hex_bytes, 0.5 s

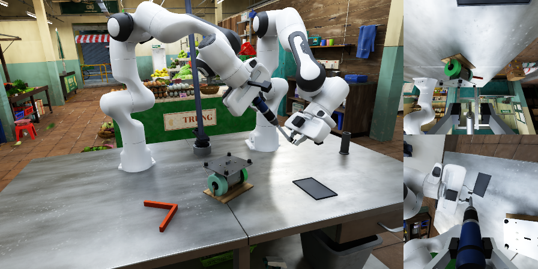R 194 181 888, 63 76 16, -62 62 -48, 31. L 340 342 927, -67 72 -18, 25 0 -97, 27. Camera 541, -1 31 95, 100 5 0

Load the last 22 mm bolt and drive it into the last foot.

7A47C46E466477D7F7FFF7FD8055F6800800800AA9
